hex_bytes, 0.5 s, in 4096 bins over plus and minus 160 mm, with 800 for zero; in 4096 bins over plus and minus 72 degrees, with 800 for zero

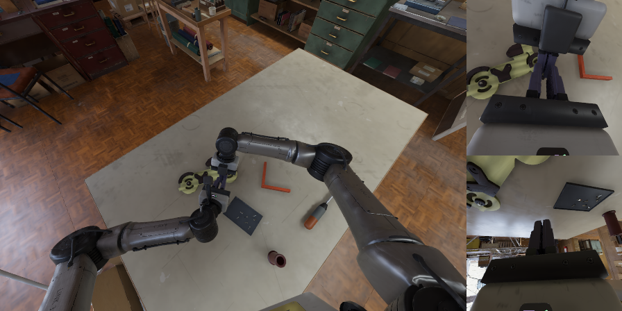R -39 601 218, -12 89 -43, 97 1 -24, 2. L -47 575 187, 21 45 87, 97 0 -24, 13. Base. Head -16 62. Camera 733, 0 88 47, 100 0 0

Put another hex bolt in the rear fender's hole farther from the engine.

800800800800800800FEA8107FB846800800800FFE800800800800800
